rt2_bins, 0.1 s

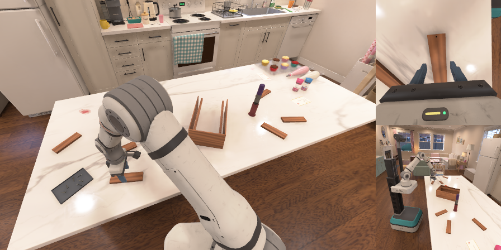R 392 425 44, 0 0 -100, -100 -7 0, 58. Base. Head -2 45. Camera 5 148 730, 71 -2 -70, -3 -100 0

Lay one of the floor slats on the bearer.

0 128 128 124 128 128 128 114 128 128 128 128 128
